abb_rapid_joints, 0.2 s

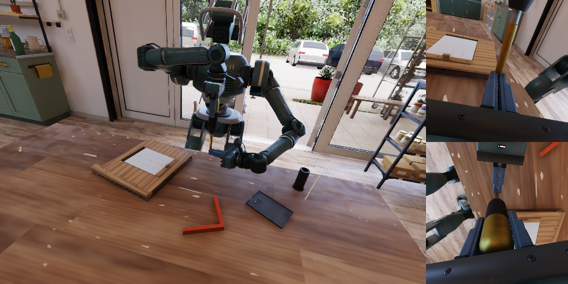R joints 104 5 -83 85 -77 100 -7, 413 52 280, 0 -1 -100, 100 -3 0, 36. L joints 43 38 -58 81 -42 76 -94, 417 63 101, -34 -93 -17, -94 35 0, 2. Torso joints 342. Base. Camera 1106 177 563, -85 -14 -51, -21 97 8
T_ROB_R: MoveAbsJ [104.2,4.9,-83.1,84.7,-76.7,99.6,-6.8], vmax, fine, tool0;
T_ROB_R: g_MoveTo 35.8;
T_ROB_L: MoveAbsJ [43.4,38.3,-57.9,80.7,-42.5,75.7,-94.2], vmax, fine, tool0;
T_ROB_L: g_MoveTo 1.7;
Set_torso [341.7];
Set_base [0.0,0.0,0.0];

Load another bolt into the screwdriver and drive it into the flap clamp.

T_ROB_R: MoveAbsJ [104.2,5.0,-83.1,84.9,-76.9,99.4,-6.7], vmax, fine, tool0;
T_ROB_R: g_MoveTo 0.3;
T_ROB_L: MoveAbsJ [43.4,38.4,-57.9,80.8,-42.5,75.7,-94.1], vmax, fine, tool0;
T_ROB_L: g_MoveTo 15.7;
